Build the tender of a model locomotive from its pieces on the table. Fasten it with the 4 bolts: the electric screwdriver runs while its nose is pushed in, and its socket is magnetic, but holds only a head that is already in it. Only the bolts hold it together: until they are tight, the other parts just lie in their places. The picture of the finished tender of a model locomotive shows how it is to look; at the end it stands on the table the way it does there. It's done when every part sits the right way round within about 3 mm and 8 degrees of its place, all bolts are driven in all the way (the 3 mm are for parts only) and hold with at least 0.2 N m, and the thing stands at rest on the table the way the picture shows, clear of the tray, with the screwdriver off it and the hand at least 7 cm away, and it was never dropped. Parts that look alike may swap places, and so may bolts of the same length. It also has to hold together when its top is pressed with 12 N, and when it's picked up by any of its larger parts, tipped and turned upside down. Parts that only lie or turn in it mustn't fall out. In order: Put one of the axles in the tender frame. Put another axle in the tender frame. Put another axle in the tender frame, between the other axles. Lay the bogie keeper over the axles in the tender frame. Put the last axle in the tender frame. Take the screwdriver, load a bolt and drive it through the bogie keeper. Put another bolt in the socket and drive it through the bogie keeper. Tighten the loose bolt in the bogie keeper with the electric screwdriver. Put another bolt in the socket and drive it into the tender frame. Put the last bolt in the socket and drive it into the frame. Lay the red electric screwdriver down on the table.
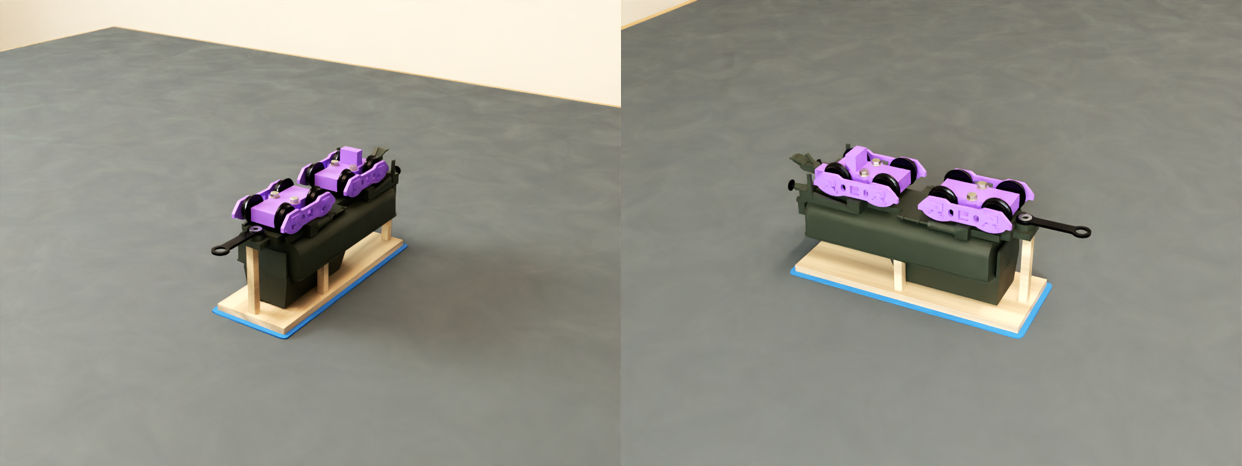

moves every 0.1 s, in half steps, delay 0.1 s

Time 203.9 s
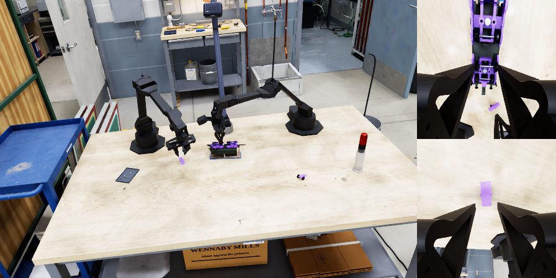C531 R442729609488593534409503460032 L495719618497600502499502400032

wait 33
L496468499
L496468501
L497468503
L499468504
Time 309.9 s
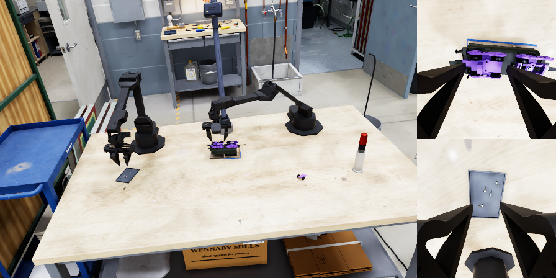C531 R372725585504600502402504520039 L492720619496600500600504501060

L532408443495468520500
L547420422497454519496
L561434406499442519500
L575446396501434518496
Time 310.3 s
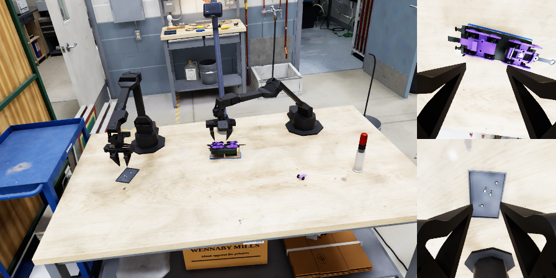C531 R372725585504600502402504520039 L497714611491600499598509518059

L584452391501430518500
L592454391501428518500
L597454394501426518500
L602456398501426518500
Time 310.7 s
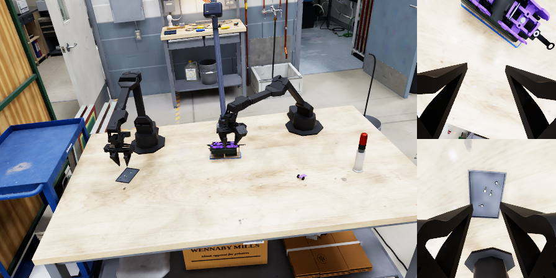C531 R372725585504600502402504520039 L509715595487599499584511553055

L606458406501424518500
L612462410501424518496
L615464415501424518500
L621464420501424518500
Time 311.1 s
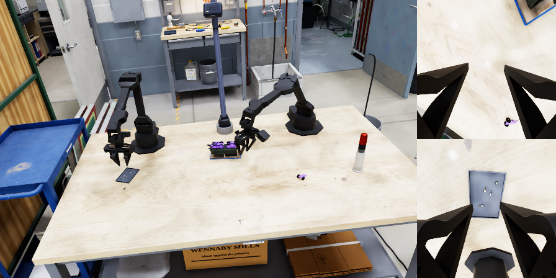C531 R372725585504600502402504520039 L526717581483599497555512583051

L623464428500424516500
L628464437500422516497
L630466445500422516507
L634468452499420517500
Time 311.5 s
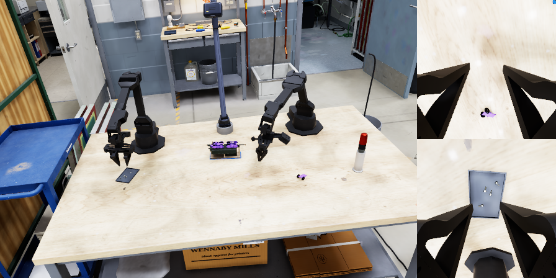C531 R372725585504600502402504520039 L545719571480598494516509598048

L638470457499420517500
L637470461499420517497
L636470466499418517507
L634472473499420517500
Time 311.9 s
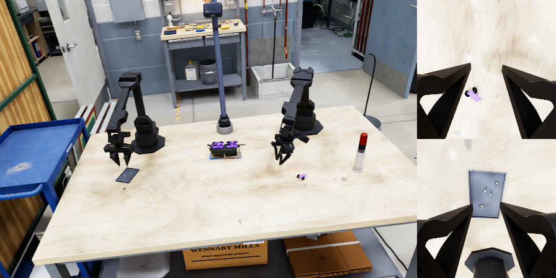C531 R372725585504600502402504520039 L568721565478597488467504594045

L626478481499424517500
L613484487496432516500
L589486491495446512500
L564488492494460510503
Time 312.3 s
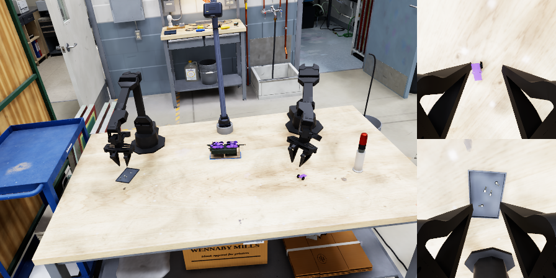C531 R372725585504600502402504520039 L585724563477596484437498577045

L538494494495474505500
L519496493495486504496
L507490494
hold
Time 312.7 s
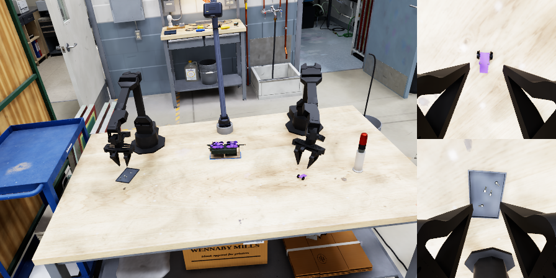C531 R372725585504600502402504520039 L591727563478596481427496568045

hold
hold
hold
hold
hold
hold
hold
hold
hold
hold
hold
hold
hold
hold
hold
hold
hold
hold
hold
hold
hold
hold
L501484496496498501500
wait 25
L497486490496500501500
L491492484494502502500
L488502479
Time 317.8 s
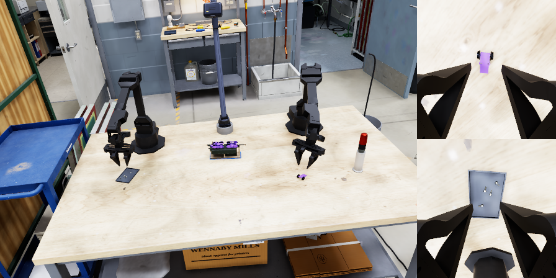C531 R372725585504600502402504520039 L591727562478596481426496568044

L485512477494504502500
L485520477
L485522477
L488520479
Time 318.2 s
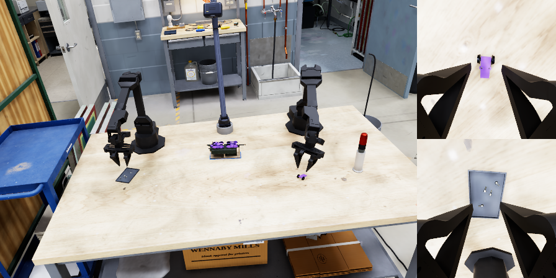C531 R372725585504600502402504520039 L590731561477596481427497568044

L488516480
L489506484
L490498486
L492492488
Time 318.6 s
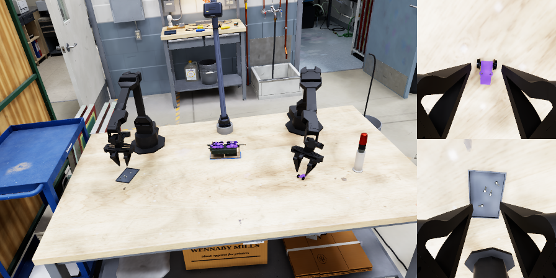C531 R372725585504600502402504520039 L589735559477596481427497569044

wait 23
L496488493
L496492495
L497496497
L498502501
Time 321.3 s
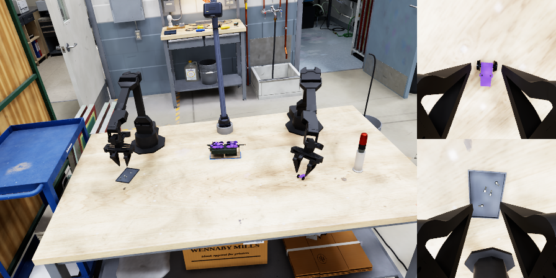C531 R372725585504600502402504520039 L588736559477595480427497569044

L497506503
L496506501
L496506499
L495506497
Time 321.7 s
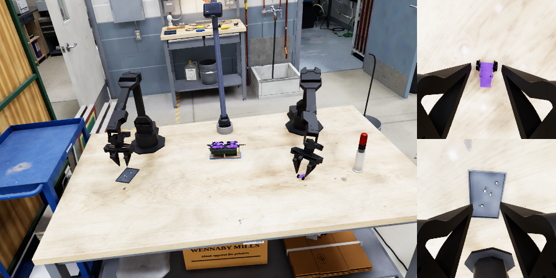C531 R372725585504600502402504520039 L588737559477595480427497569044

hold
hold
hold
L496496499
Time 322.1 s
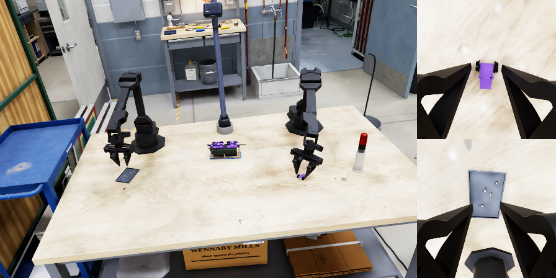C531 R372725585504600502402504520039 L588738559477595480427497569044

hold
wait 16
L496494499498502501496
hold
L496494499498502501496
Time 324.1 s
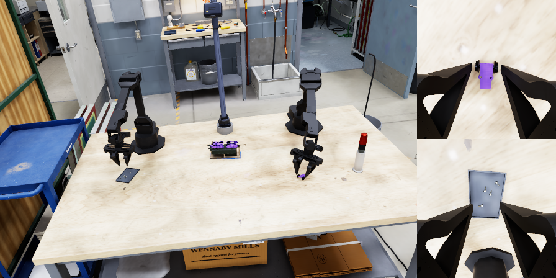C531 R372725585504600502402504520039 L588738559477595480427497569040

L496494499498502501496
L496494499498500501496
L496494499498500501496
L496494499498500501496
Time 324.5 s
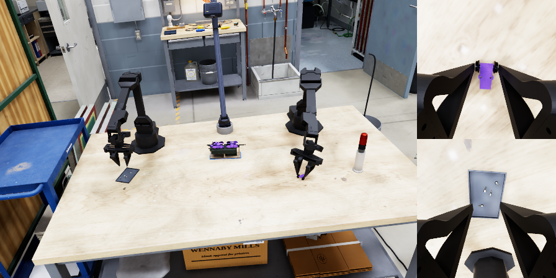C531 R372725585504600502402504520039 L588738559477595480428497569033

L496494499498500501496
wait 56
L496492499
R501490496496492501500 L496478495496500501500
R503486495492482502503 L499456488494500500500
R508486498492462500500 L494436487492504500500
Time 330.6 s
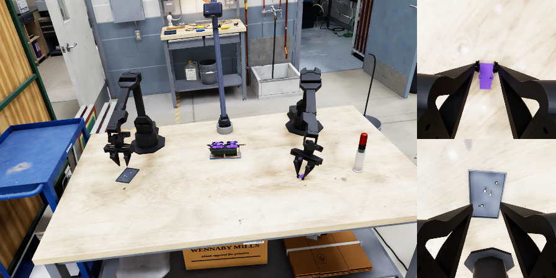C531 R372725585504600502402504518040 L588739559477595480428497569032

R511488501492444500496 L488416489487510499500
R514488504490422501500 L473402491485522498500
R516490506490406501496 L457390495480540495500
R516490506490394501500 L436392501479562491500
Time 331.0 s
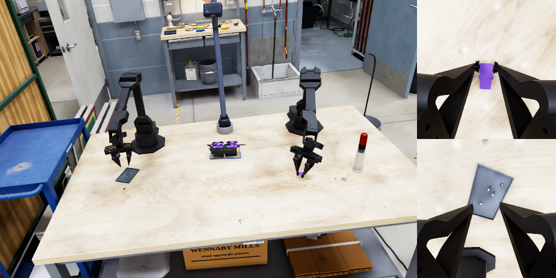C531 R374726586504600502402504479035 L586733560478596481434499575032

R517490508490390501500 L420398510476584488500
R515490508490388501500 L406414520477600486500
R515492508489388499496 L398428529479610483500
R515492508489388499500 L396440536479616483500
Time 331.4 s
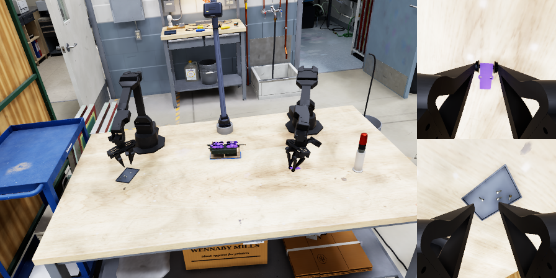C531 R376727588504600503428505431031 L576726562477596486471508596032

R515494508490392501500 L397450539481618485500
R515502508492402500500 L398454545481618485500
R515512508494418500500 L401454549482618486500
R510520507496438499500 L403458554482620486500
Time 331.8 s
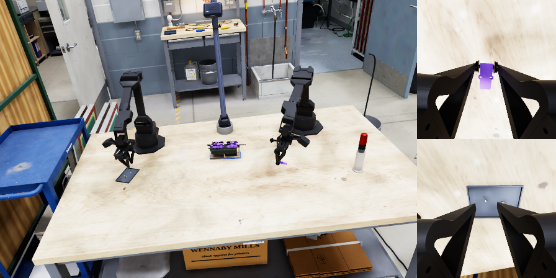C531 R378729590503600503478504402031 L561720569479597492536516592032

R507524504498458499503 L404460558482620488500
R505524503500476500500 L407462562482620488500
R502522501500488500496 L410466565482620488500
R502516501 L413466568485620490500
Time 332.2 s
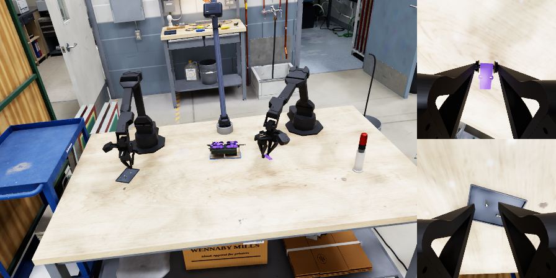C531 R379732591503600503502503400031 L545716580483598497590517541032

L416468571485620490500
L417468573487620491500
L420468577487620491500
L423470580488622493500
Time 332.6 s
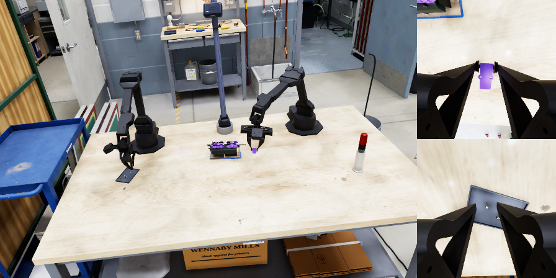C531 R379733591503600503502503400030 L535713589488599500598512484032

L423474582488622495500
L426476583490622494500
L430478584490620494500
L437484584492614494500
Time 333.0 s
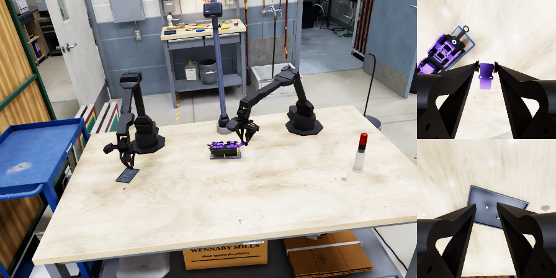C531 R379733591503600503502503400030 L523711604494600503560506420032

L444490580493608496500
L455500569495592495500
L466510555497572497500
L477512538498548499500
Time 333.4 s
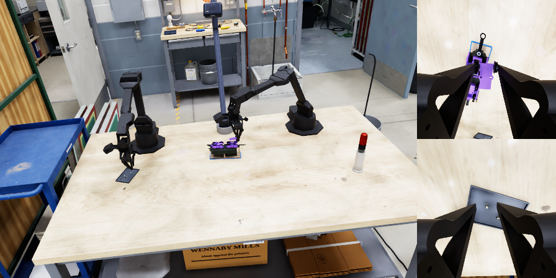C531 R379733591503600503502503400030 L516712614498600503515503401032

L486510523
L493506512498512501500
L497502505498506501500
hold
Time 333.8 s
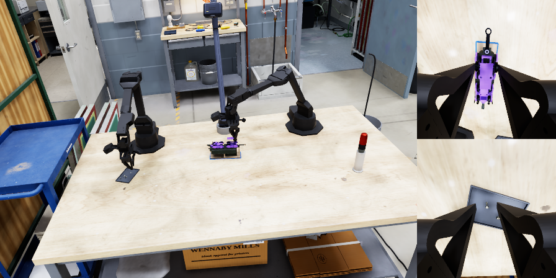C531 R379734591503600503502503400030 L514714618500600502500502400032

hold
hold
hold
hold
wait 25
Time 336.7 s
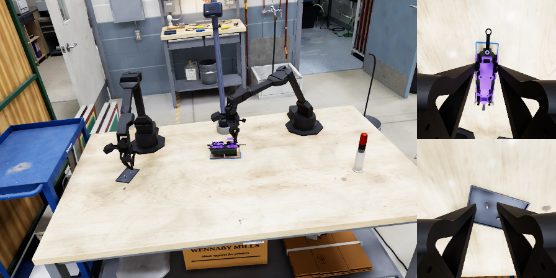C531 R379734591503600503502503400030 L514715618500600502499502400032

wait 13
L496494501
L496498501499500502500
L498502501
L498508501
L498512501
L498516501
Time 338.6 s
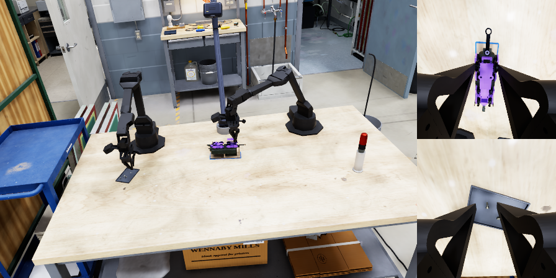C531 R379734591503600503502503400030 L514716618500600502499502400032

L498516501
L498514501
L498510501
hold
